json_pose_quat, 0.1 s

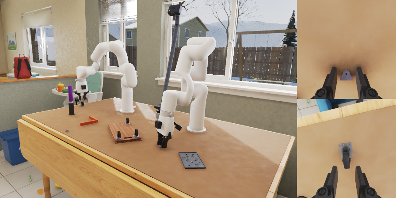R 231 -745 89, 0 0 -100, -98 20 0, 32. L 431 315 28, 13 -5 -99, 38 92 0, 35. Camera 1305 929 500, -76 -62 -21, -64 77 2
{"right": {"position": [0.231, -0.745, 0.089], "rotation": [0.001, -0.631, 0.776, 0.000], "gripper": 0.032}, "left": {"position": [0.431, 0.315, 0.028], "rotation": [0.070, 0.195, 0.978, -0.013], "gripper": 0.035}}

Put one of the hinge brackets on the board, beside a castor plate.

{"left": {"position": [0.430, 0.314, 0.027], "rotation": [0.071, 0.195, 0.978, -0.012], "gripper": 0.019}}
